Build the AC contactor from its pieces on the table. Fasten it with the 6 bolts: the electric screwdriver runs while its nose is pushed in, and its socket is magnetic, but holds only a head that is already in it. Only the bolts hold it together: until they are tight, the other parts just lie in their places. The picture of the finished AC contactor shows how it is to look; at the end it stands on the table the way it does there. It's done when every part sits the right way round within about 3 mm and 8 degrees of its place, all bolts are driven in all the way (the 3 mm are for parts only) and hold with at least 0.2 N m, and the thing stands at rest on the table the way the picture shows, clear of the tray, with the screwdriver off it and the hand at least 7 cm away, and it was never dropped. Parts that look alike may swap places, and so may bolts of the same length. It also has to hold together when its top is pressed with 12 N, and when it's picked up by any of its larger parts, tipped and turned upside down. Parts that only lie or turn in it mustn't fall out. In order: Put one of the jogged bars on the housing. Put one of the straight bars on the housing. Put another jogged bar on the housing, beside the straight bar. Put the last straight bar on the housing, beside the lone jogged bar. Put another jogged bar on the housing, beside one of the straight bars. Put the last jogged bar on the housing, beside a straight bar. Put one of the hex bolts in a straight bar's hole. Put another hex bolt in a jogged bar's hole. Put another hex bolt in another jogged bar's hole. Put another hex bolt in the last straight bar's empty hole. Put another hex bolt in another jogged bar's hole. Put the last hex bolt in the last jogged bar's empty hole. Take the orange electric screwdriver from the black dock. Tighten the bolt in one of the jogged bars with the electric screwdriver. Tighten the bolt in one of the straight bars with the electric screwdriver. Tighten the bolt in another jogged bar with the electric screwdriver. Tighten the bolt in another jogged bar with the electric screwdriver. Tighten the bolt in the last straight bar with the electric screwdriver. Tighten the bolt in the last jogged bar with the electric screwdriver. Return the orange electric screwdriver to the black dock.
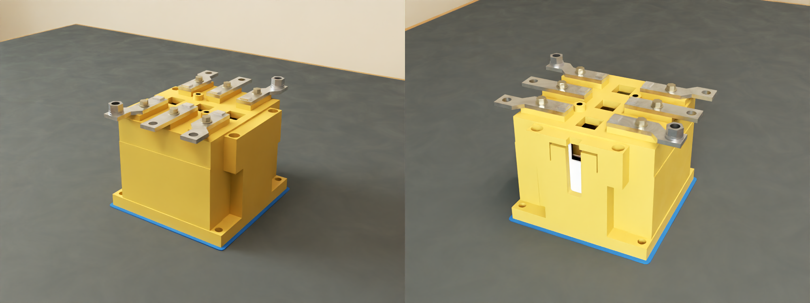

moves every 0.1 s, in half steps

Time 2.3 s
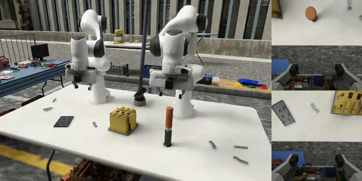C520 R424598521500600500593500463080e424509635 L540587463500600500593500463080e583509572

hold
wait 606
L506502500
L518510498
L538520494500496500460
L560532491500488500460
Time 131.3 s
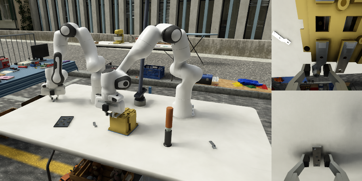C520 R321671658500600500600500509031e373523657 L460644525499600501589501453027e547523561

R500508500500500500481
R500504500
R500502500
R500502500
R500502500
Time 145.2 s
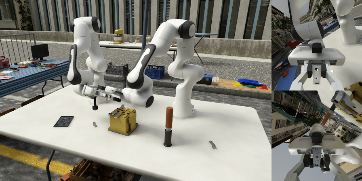C520 R457614534581498442551549570030e411513625 L461606537419499559551549571017e563516557

R468502520500500502500 L532500480494500496500
R456504522502500504500 L530502486486500494500
R442510515508500510500 L528504496478502490500
R430518505514500518500 L524506504472502488500
R426522495518500526500 L520506508466504486500
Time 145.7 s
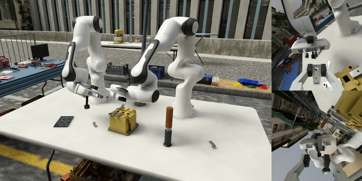C520 R443617537581510442547549574030e414511629 L468607535420515558555557561017e568513562

R426522491520500528500 L516508512464504484500
R432520489520500528500 L514508514464506482500
R434522489520500528500 L514510514464506482500
R438520489520500530500 L512510514464506484500
R440518489522500530500 L512512514464508484500
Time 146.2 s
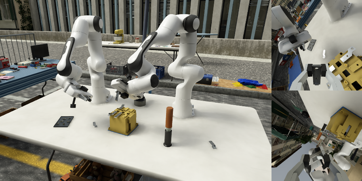C520 R425622535575540447534545582030e415510632 L472610538428545553567563538017e573510574

R444516493522500530500 L510514514464510482500
R448516495520500530500 L510514514466510482500
R450514495520500530500 L512514514466512482500
R452510495520500530500 L512514514466512480500
R454508500520500528500 L512516514468514480500
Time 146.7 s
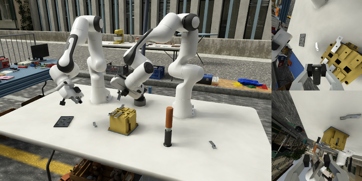C520 R411626534561567457523537590030e416510632 L475613542443571542580558511017e577508582

R458508502520500530500 L512516516468514480500
R460508504520502530500 L514518516470514480500
R464504506520500530500 L514518518470516480500
R466502510522500528500 L516518520470518480500
R470500512520500530500 L520518522472518478500
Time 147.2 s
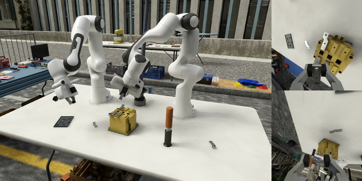C520 R401627535541586471515524596030e417510633 L479618546463589527590542484017e578508587

R472498514520500530500 L522518522472518478500
R474498518520500530500 L522520522474518478500
R474496524520500528500 L524524524476518476500
R476494526520500528500 L526528524476518476500
R476492530520500528500 L526540524476518476500
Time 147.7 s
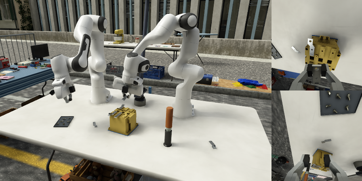C520 R394626541517598488511510599030e422509636 L486625552487599510591515463017e579508591

R476488536520500528500e544500514 L526556526480518478500
R478486540518500524500 L522570520486514482500
R482486542514498520500 L514574512490510490500
R486488536510498512500 L508562506
R492490524 L502540504498502500500
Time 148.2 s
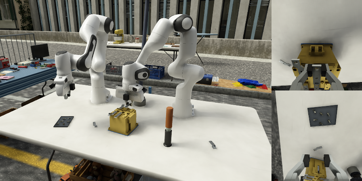C520 R389622550500600500509500600030e434509640 L490641556499600500588501453017e570509582

R496494512 L500518500500500500500
hold
R500500502
hold
R500500500
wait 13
L500502500
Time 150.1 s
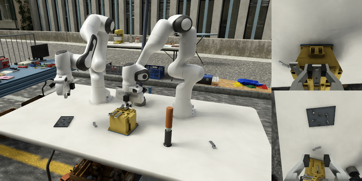C520 R388622551500600500509500600030e435509641 L490642556500600501588501453017e568510580

hold
L498504500
hold
L500504500
L500504500
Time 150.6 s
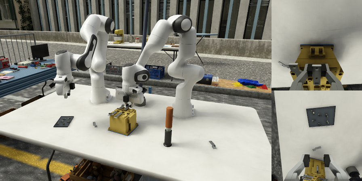C520 R388622551500600500509500600030e435509641 L489643556500600501588500453017e568510578

L500506500
L500506500
hold
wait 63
L500502500500500500515
L500502500500500500510
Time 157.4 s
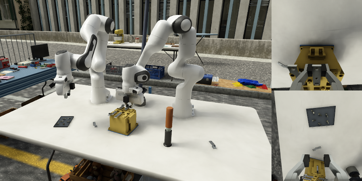C520 R388622551500600500509500600030e435509641 L489644556500600500588501453017e567510577

hold
hold
R502498502 L500492500
R510494506500502502500 L500476500
R522486514498504502500 L506460492
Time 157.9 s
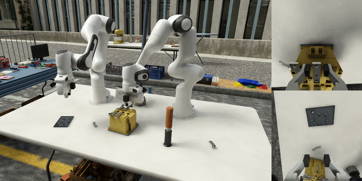C520 R390621552500600500510500599030e437510642 L490641556499600501588501453027e568510580

R536480520498506502500 L522450474500496500500
R546474526496512502500 L543448452500494500503
R556474527494520504500e577526563 L561456435500492500500
R558480525492526504500 L573468425500488498500
R558490521492528504500 L581478421500486498500
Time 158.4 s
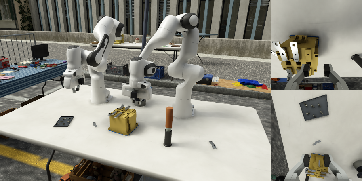C520 R403616559496600495527506596030e453515656 L503630541499600501591501460030e580508593

R552500515494528506500 L585484421500488498500
R552508505496528506500 L589486423500488498500
R550518501498528506500e532520514 L591488425500486498500
R552526495498528506500 L593488429498484498500
R552534489500528506500 L597488437498484498500
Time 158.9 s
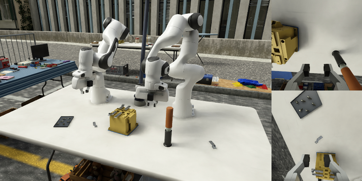C520 R417620559488599493551512585030e463521663 L527627522499600501596501471030e586509598

R552542485502528506500 L601486443498484498500
R550546483502528506500e516506466 L605486451500482498500
R546550480502528506500 L610490459500480498500
R542552478500528504500 L612494463500480498500
R536552480500528502500e513508450 L614502467500480496500
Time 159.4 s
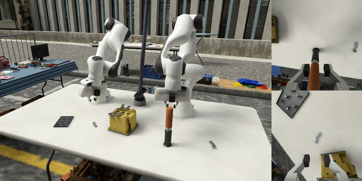C520 R429633555482598499571514569030e467522654 L554624511498600501599502487030e590510604

R530548480500528500500 L614508467498482496500
R522542480500528498500 L612516467498482498500
R514538482498528494500 L610524467500484498500
R506532486496528492500 L608534465500484496500
R498530490496528490500 L604544461500484496500
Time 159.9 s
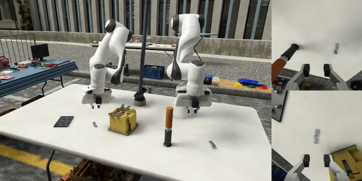C520 R433643550485599502587512547030e469524641 L583630502499600500600501501030e588509598

R492528494496526488500 L598552461500486498500
R486534496496524486500e484498458 L592560461500488498500
R484546498494522486500 L586570461498490498500
R486558500496520488500 L576582465498490498500
R488566500498514490500 L564596471498492498500
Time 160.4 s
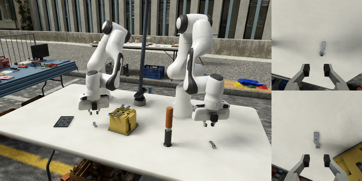C520 R430655550497600501596503528030e466525629 L605647493499600501599501511030e591509570

R490566500498510492500 L548600479500494498500
R494556500 L532594488500496498500
R498542502 L518576492
R500528500 L508554498
R500516500 L502532498
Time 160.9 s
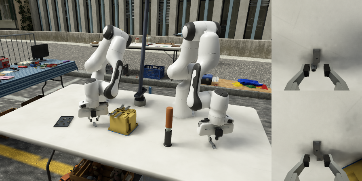C520 R429667550499600501597500525030e469532618 L611666490500600501599500513030e595519544

R500506500
hold
hold
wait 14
R500506500
R500516498
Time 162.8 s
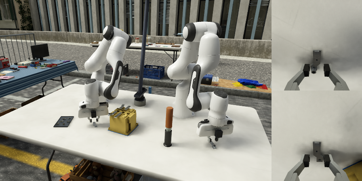C520 R429668550499600501597500525030e469533617 L611667490500600500599500513030e595520542

R500520498
R500518498
R500512502
R500508502
R500504500500500500481
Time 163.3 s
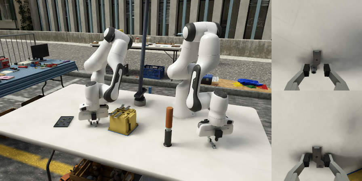C520 R429672550499600501597500525030e471536614 L611667490500600500599500513030e595520542

R500504498
hold
hold
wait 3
R500500500500500500490
hold
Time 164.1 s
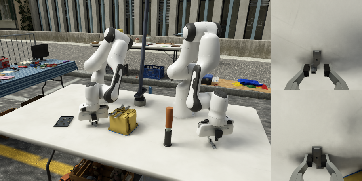C520 R429672550499600501597501525017e471537614 L611667490500600500599500513030e595520542

hold
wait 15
R500498500
R500484500
R502468498498502498500
R504452486496504490500
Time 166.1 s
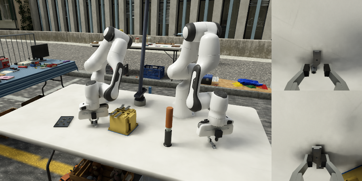C520 R429669549500600500597500524017e470534616 L611667490500600500599500513030e595520542

R506446474494508482500
R508450458492514476500
R513460450490516470500
R515468446488516466500
R517472448488518464500
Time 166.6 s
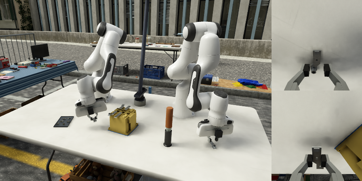C520 R432658539522597491597479514017e458526616 L611667490500600500599500513030e595520542

R517476450490518466500
R515476450492518466500
R517478452492518464500
R516478454494520464500e470500478
R518476456496520466500
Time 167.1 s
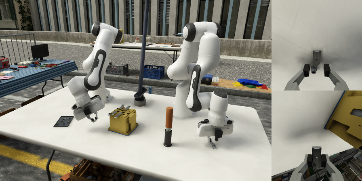C520 R436652526549585479587450500017e451525610 L611667490500600500599500513030e595520542

R518472460498520466500
R520468466500520466500
R520464470502522466500
R526458476506522466500
R530454484510522468500
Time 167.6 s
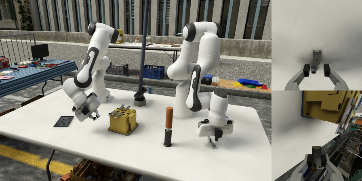C520 R442643518567568469566427484017e445524608 L611667490500600500599500513030e595520542

R538446496518522476500e474472530
R548442507524520484500
R558448515528516500500
R562462519530510514500
R560478517528504524500
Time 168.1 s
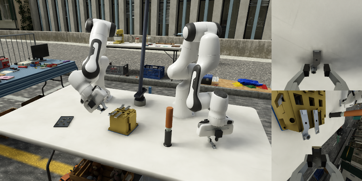C520 R455630519567569472556429457017e440517619 L611667490500600500599500513030e595520542

R556492515524498530500
R554500511520496534500e520500514
R550504507516494536500
R548510507514494536500
R546516504514492538500
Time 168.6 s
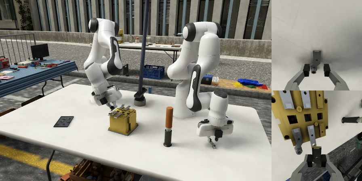C520 R468630522543589488574457448017e446517624 L611667490500600500599500513030e595520542

R544518502512492538500
R544520502510492538500
R542522502510492536500
R538524502508492536500e560536501
R532526502506492530500
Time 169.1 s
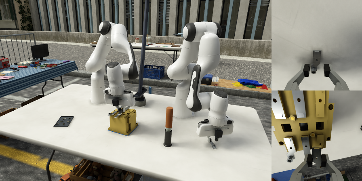C520 R479635523510599499587491451017e463525625 L611667490500600500599500513030e595520542

R526526500504494522500
R514526500
R506522500500498504500
R500514498
R500504500500500500500
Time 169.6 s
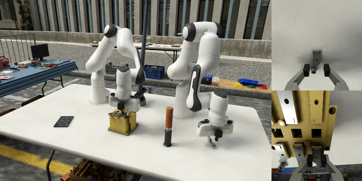C520 R483641523500600501589501454017e470530624 L611667490500600500599500513030e595520542

hold
hold
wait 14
R500502500
R500504500
R500504500
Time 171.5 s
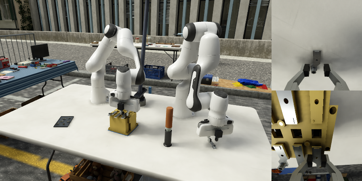C520 R483641523500600501589501454017e470531624 L611667490500600500599500513030e595520542

R500502500
R500502500
R500504500
R500506500
R500506500
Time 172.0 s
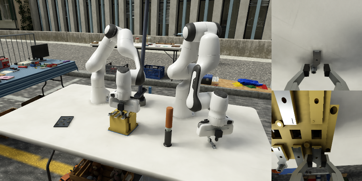C520 R483642523500600501589501454017e471531624 L611667490500600500599500513030e595520542

R500504500
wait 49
R500502500500500500514 L500502500
R500502500500500500510 L500510500
L500520502
L500522502
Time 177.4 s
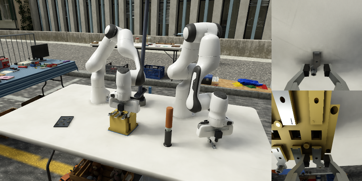C520 R483643523500600501589501453027e471531623 L611669490500600501599500513030e595521540

L502516500
L500510498
L500508500500500500481
L500506500
hold
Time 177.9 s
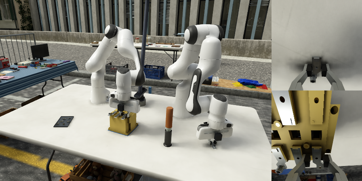C520 R483643523500600501589501453027e471531623 L611672490500600501599500513017e596523537

hold
L500502500
hold
L500502500498500500490
hold
L500502500500500500500
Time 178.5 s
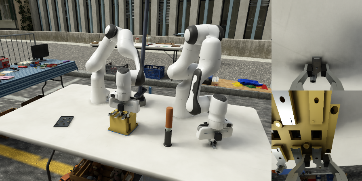C520 R483643523500600501589501453027e471531623 L611672490500600500599500513017e597523537

hold
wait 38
L500500500
R500492500 L500488500
R500482500 L498472498
R494472502 L490452486500508500500
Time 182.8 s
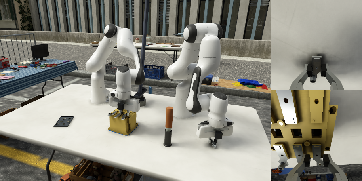C520 R483641523500600501589501453027e470530624 L611669490500600500599500513017e596521540

R486468502502498500493 L480438474500518500500
R468468502506496500500 L470428458500526500500
R448474501508494500500 L463424450500534500500
R430480505510492500500 L455428448502538500500
R422484507512490500500e464480490 L453432449500538500500
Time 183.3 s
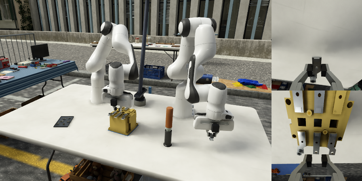C520 R471634524499600507591504459020e464526625 L601650478500600500599500484017e591514553

R418490509512490500500 L452438453500538500500
R418494509512490500500 L452442455500540502500
R418500511514490500500 L452446459500538502500
R418504511514490500500 L452448463500538500500
R418510515514490500500e478498480 L452452469500538500500
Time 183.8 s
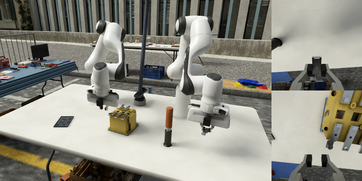C520 R449633526498598519595507468020e457523621 L589636468500600500587500451017e588512559

R418514519514490500500 L450456473500538500500
R420518521514490498500 L448458477500538500500
R424522523514488498500 L446460479500538500500
R424524523514490498500 L446464485500538500500
R428526525516490498500 L446466489500538500500
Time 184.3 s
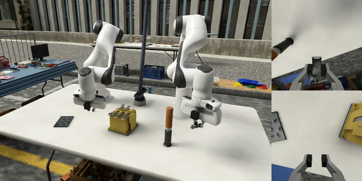C520 R428639532498595531597509479020e454524615 L575625463500600500564500423017e586511562

R428530527516490498500e490514470 L446470493500538502500
R430532529514488498500 L444472497500538502500
R426532527514488496500 L444476505500538500500
R428532527516490496500 L442476509500538500500
R426532527516490496500 L442480513500538500500
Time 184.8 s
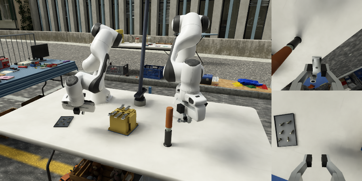C520 R409647540497590544599508491020e452529606 L560619463500600500533500406017e583510565

R428532525514490496500e486526460 L440484517500538500500
R426532525514490496500 L442488523500538500500
R424532525516490496500 L442490527500538502500
R426532523516488496500 L442492529500538502500
R426530517514490494500e474536456 L440494531500538500500
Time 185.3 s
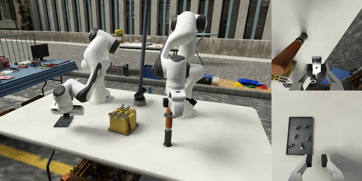C520 R390656546495583556600504503020e448537595 L545616470500600500498500400017e581509569

R432534515514492494500 L442496535500538500500
R438536513512492496500 L444498539500538500500
R456536510510494498500 L448500539500538500500
R470532506506496498500 L446502541502540500500
R486526504 L448504543502538500500
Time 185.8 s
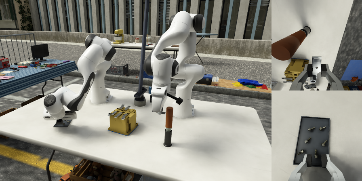C520 R377665549495577563600500508020e443547585 L530616480500600500463500407017e580509573

R496518502 L447506547500538500500
R500510500 L449506547500538502500
L451506549500538502500
L451508551500538500500
L453510552500538500500
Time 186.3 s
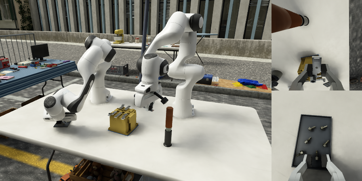C520 R377666549495577563600500508020e442549584 L517618493500600500433500426017e579508577

L457510552502538500500
L461512554502538500500
L463512554500538500500
L465512554500538500500
L467514554500538500500
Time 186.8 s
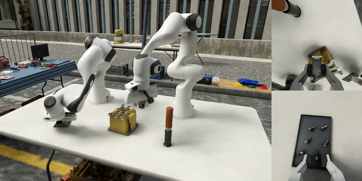C520 R377666549495577563600500508020e443549584 L507621507500600500411500454017e578508580

L467516554500538502500
L469516554500538502500
L473516552500540500500
L477516552500540500500
L479518552500538500500
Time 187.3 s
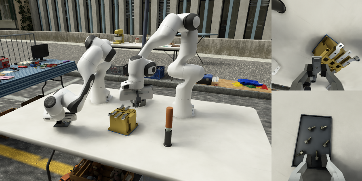C520 R377666549495577563600500508020e443549584 L500625521499600500401499489017e577508582

L479518552500538500500
L481520554502538500500
L483522554500538500500
L485524552500538500500
L487526552500538500500
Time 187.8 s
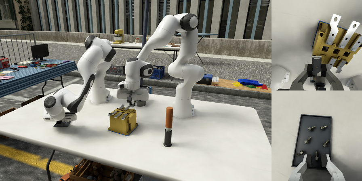C520 R377666549495577563600500508020e443549584 L495631535500600500403500524017e576508583

L491530550500538500500
L492534544500532500500
L496536536500526500500
L498532522502516500500
L498526508
